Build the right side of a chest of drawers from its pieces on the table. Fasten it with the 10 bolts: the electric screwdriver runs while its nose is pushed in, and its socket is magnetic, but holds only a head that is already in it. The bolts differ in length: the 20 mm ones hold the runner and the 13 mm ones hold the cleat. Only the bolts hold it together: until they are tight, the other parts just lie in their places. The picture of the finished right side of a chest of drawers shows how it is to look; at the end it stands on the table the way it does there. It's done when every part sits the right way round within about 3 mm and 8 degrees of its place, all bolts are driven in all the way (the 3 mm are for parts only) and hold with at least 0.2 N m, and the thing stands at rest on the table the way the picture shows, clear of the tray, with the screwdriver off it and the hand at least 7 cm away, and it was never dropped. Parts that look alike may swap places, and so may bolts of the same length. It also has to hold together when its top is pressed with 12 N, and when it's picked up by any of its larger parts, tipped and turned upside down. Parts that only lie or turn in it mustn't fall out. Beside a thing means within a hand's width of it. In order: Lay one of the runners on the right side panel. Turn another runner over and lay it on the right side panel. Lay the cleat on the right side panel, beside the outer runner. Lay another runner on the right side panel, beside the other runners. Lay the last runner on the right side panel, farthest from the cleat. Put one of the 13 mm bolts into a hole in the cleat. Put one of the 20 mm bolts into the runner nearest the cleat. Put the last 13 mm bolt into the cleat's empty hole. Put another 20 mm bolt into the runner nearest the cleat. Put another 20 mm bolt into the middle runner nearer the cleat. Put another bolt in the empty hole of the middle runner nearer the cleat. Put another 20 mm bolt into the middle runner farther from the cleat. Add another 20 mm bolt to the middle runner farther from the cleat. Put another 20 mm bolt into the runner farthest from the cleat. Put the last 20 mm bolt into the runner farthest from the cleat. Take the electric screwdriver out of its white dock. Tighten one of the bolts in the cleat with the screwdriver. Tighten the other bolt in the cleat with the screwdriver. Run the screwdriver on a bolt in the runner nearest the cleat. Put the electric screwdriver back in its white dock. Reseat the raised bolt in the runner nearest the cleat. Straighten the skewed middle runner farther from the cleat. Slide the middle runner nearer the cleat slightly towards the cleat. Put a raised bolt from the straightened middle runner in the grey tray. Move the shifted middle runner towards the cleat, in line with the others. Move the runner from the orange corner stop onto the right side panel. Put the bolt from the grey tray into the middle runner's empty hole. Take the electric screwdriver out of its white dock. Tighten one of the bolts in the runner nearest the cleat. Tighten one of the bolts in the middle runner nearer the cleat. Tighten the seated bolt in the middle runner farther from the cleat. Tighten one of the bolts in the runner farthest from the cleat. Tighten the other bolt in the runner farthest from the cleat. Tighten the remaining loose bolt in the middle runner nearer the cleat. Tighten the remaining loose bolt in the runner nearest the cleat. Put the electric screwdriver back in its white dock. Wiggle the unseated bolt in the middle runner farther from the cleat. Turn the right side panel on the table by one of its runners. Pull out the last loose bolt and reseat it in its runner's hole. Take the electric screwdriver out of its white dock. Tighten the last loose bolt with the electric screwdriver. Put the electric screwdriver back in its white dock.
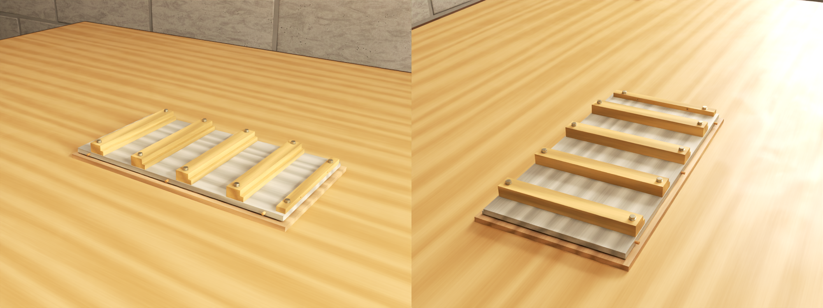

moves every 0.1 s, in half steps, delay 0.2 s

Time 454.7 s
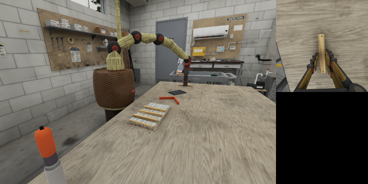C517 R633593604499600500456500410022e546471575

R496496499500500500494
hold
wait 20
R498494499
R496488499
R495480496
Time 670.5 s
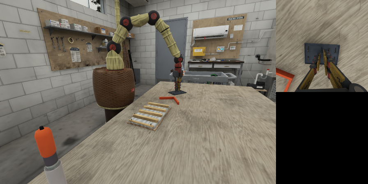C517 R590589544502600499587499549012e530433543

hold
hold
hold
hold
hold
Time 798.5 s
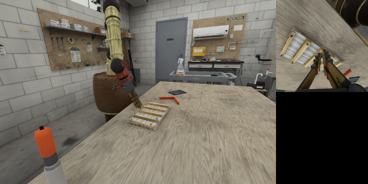C517 R496583436539591513474497597006e457431483

R499504504498500499500
R499502504
R499500504
hold
hold
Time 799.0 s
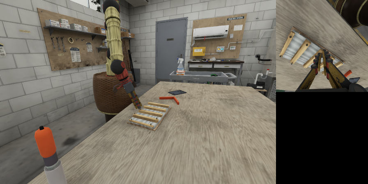C517 R496584436539591513474498597006e457432483

hold
hold
R499498502
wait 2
R501496503
hold
R497496503
R497496501
R500498500
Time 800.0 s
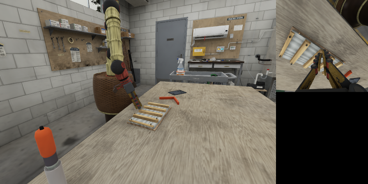C517 R496584436539591513474498597006e457432483

R501498503
hold
R499496504
R497496501
R497498501
R499498502
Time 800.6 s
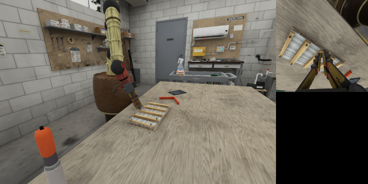C517 R496585436539591513474498597006e457432483

hold
R499498502
hold
hold
hold
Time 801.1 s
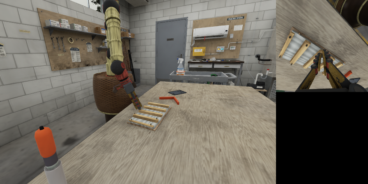C517 R496585436539591513474498597006e457433482

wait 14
R499498504
R499500504
R499502502
R499504502
R499504502
R499502502500500500507
hold
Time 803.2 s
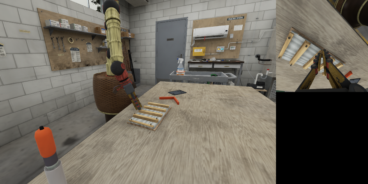C517 R496586436539591513474498597006e457433482

hold
hold
hold
hold
hold
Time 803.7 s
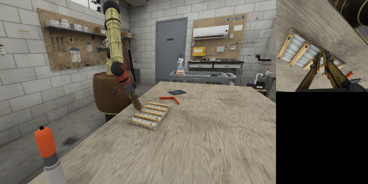C517 R496587436539591513474498597013e457434481

R499490502
R500482504
R502472507
R508468512499498502503
R520466525497496507503
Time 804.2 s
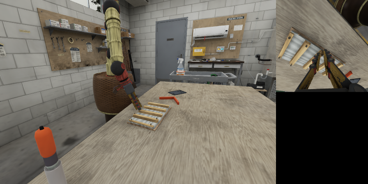C517 R496585436539591513474498597013e457432483

R533470543496492511503
R548474559494488517503
R556480571494486521503
R563484577491486522495
R565484576490484520500
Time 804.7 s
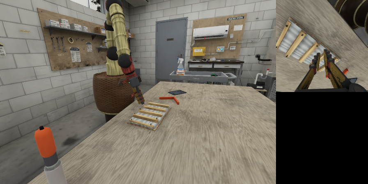C517 R503578444531594511469498595016e462425491

R566484581491478518500
R565486583494472515505
R567492581496466511500
R568496580497460507500
R570496580499454504500
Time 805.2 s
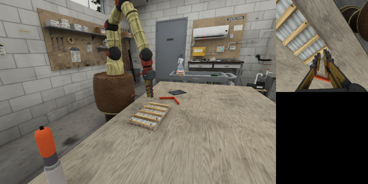C517 R521575465511599507453499588010e476418504

R570494580500450500500
R568496580500450500500
R566496579500450500500
R566496579498450499500
R569496578498450499500
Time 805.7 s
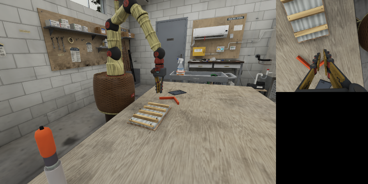C517 R540574486503600506421499561011e487418514

R565500576498450499500
R566500574498450499500
R564498578498452499500
R566496579500454500500
R565504576500460500500
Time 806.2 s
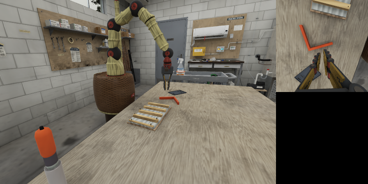C517 R558574507499600502402499519011e498421525

R566510574501466498500
R566516574501474498500
R566518574501480498500
R566518574503482499500
R564518574503484497500
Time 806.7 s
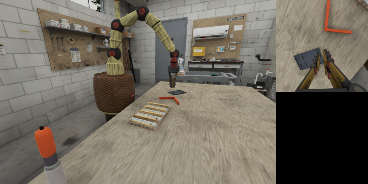C517 R576577528498600500401498485011e509427535

R555522564503488497500
R545526549503490499500
R530526533503492499500
R518526520
R508520507
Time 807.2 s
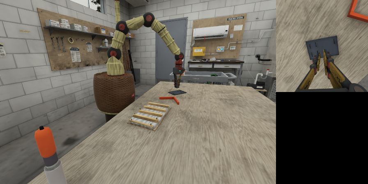C517 R593583547498600500404498471011e521437544

R500514500501500498500
hold
R498498499
hold
hold
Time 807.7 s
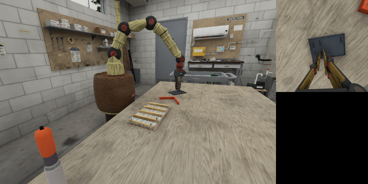C517 R595589549498600500405499470011e525441546

hold
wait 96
R498502499
R499508497
R499516497500498500500
R499520497
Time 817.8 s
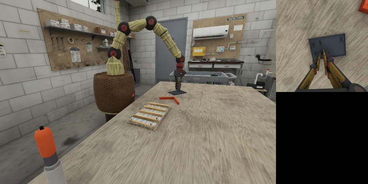C517 R595589549499600500405499470011e525442546

R496516499
R498508499
hold
hold
R498500499500500500495
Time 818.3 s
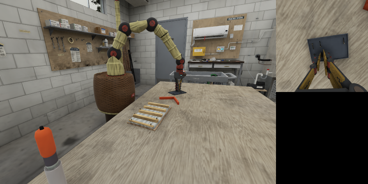C517 R596593549499600500405499469011e527445546

hold
hold
hold
hold
hold
hold
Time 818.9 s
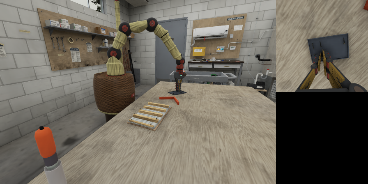C517 R596593549499600500405499469007e527445546

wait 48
R496496499
R496490500
R493482495
R492470486501502498500
R488462470501504498500
R481456454500506500500
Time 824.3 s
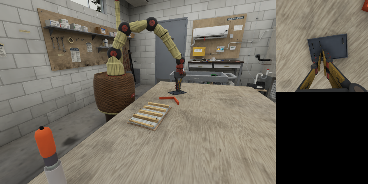C517 R595592549499600500405499469006e526444546

R477454436500508500500
R473460419499510502500
R468470409499512502500
R467480406500514500500
R465486405500514500500
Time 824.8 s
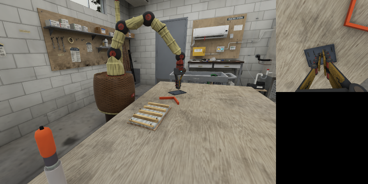C517 R589581530499600501403499477006e518434536

R464492403499512502500
R463496400497512501500
R463500400497514501500
R462502402498514499500
R462506402498514499500
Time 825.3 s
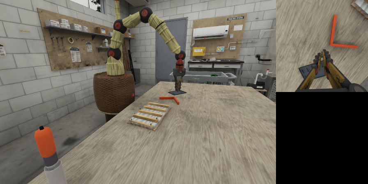C517 R581580507499600501401499488006e514432525

R464510409497512501500
R472514423499510502500
R480514439500508500500
R486508458498506499500
R490502477
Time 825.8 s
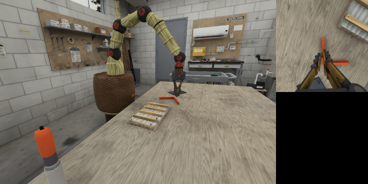C517 R573583483499600502400499499006e511433512

R493500491
hold
hold
hold
hold
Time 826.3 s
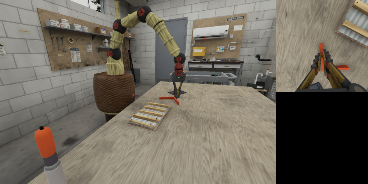C517 R571584479499600501400499501006e511434509

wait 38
R497498501
R497504501
R497510501500502500500
R497516501
R497516501
